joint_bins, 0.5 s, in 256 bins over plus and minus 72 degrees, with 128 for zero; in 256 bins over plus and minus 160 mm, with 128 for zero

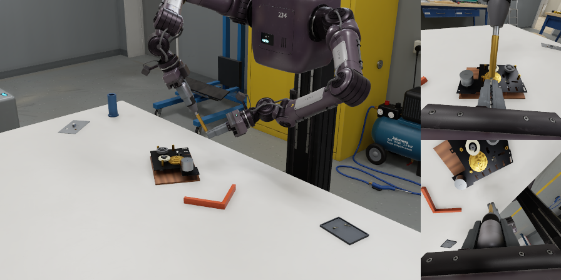R joints 112 14 -119 72 -72 54 19, 504 -43 262, -36 25 -90, -76 -64 12, 35. L joints 62 43 -124 119 45 -38 -127, 445 -2 131, 75 -54 -38, -58 -82 0, 2. Torso joints 740. Base. Camera 1560 1256 842, -61 -69 -40, -75 67 -1

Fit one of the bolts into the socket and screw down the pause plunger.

129 128 126 129 130 129 121 0 139 134 141 138 76 111 162 0 128 128 128 128
